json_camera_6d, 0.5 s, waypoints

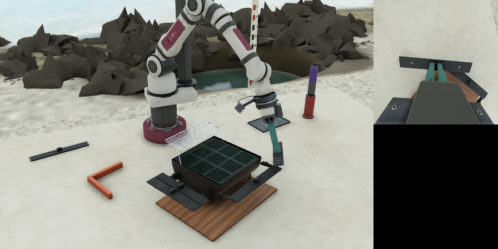R 276 72 1224, 27 94 23, -20 29 -94, 7. Camera 773, -3 -88 -47
{"arm": {"position": [0.276, 0.072, 1.224], "rotation": [0.943, -0.205, -0.261, -0.196, 0.290, -0.937], "gripper": 0.007}}

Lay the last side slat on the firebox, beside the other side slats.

{"arm": {"position": [0.205, 0.087, 1.162], "rotation": [0.595, -0.088, -0.799, -0.768, 0.230, -0.598], "gripper": 0.000}}
